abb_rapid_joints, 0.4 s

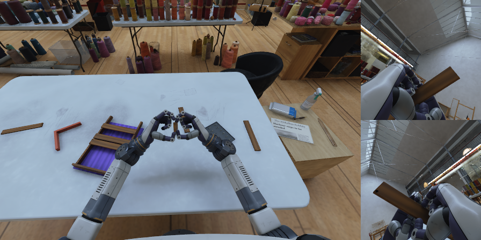R joints 4 10 -17 93 129 -46 -51, 489 4 225, 0 100 0, 77 0 64, 14, tips 17 27 106, 18 67 107, 6 45 63, -10 43 56, -22 42 51. L joints 4 13 -20 95 135 -44 -53, 478 -7 240, -3 -100 4, -76 0 -65, 26, tips 16 -18 106, 16 -75 108, 6 -43 74, -10 -40 66, -22 -39 60. Torso joints 736. Base. Head -3 49. Camera 127 -4 684, 65 -3 -76, -5 -100 0
T_ROB_R: MoveAbsJ [3.9,10.3,-16.6,93.4,129.1,-45.6,-51.0], vmax, fine, tool0;
T_ROB_R: g_MoveTo 14.1;
T_ROB_R: Set_thumb [16.9,26.7,106.3];
T_ROB_R: Set_index [17.9,67.1,107.0];
T_ROB_R: Set_middle [6.1,44.7,62.7];
T_ROB_R: Set_ring [-9.9,43.2,55.8];
T_ROB_R: Set_little [-21.9,42.0,50.9];
T_ROB_L: MoveAbsJ [4.1,13.0,-19.9,95.5,134.8,-43.9,-53.2], vmax, fine, tool0;
T_ROB_L: g_MoveTo 26.1;
T_ROB_L: Set_thumb [16.1,-18.1,106.4];
T_ROB_L: Set_index [16.2,-75.1,107.7];
T_ROB_L: Set_middle [6.1,-43.3,74.5];
T_ROB_L: Set_ring [-9.8,-39.9,66.4];
T_ROB_L: Set_little [-21.6,-39.1,59.9];
Set_torso [735.6];
Set_base [0.0,0.0,0.0];
Set_head [-2.7,49.4];

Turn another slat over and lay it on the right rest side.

T_ROB_R: MoveAbsJ [3.9,10.4,-16.7,93.6,129.1,-45.5,-50.9], vmax, fine, tool0;
T_ROB_R: g_MoveTo 0.0;
T_ROB_R: Set_thumb [17.2,34.9,103.9];
T_ROB_R: Set_index [19.2,58.6,103.0];
T_ROB_R: Set_middle [6.1,44.3,63.4];
T_ROB_R: Set_ring [-9.9,42.6,56.2];
T_ROB_R: Set_little [-21.6,42.0,50.9];
T_ROB_L: MoveAbsJ [4.2,13.2,-20.6,95.7,135.3,-43.1,-53.6], vmax, fine, tool0;
T_ROB_L: g_MoveTo 20.0;
T_ROB_L: Set_thumb [17.1,-22.6,106.4];
T_ROB_L: Set_index [17.2,-70.1,107.7];
T_ROB_L: Set_middle [6.2,-43.3,74.6];
T_ROB_L: Set_ring [-9.8,-39.9,66.5];
T_ROB_L: Set_little [-21.4,-39.2,60.0];
Set_base [0.0,0.2,0.0];
